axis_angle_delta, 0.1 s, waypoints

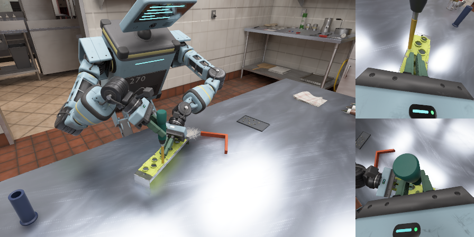R 610 -212 197, 46 54 -71, 77 -64 0, 29. L 571 -186 64, 45 -77 -45, -87 -50 0, 7. Base. Camera 1145 -542 601, -70 52 -49, 60 80 0

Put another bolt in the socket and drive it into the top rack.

right position: 0.0 -0.2 -0.1; rotation: 0.61 0.20 0.76 0.5; gripper: 0.0
left position: 0.0 0.0 -0.5; rotation: 0.85 0.50 0.19 0.8; gripper: 0.9
base: 0.0 0.0 0.0
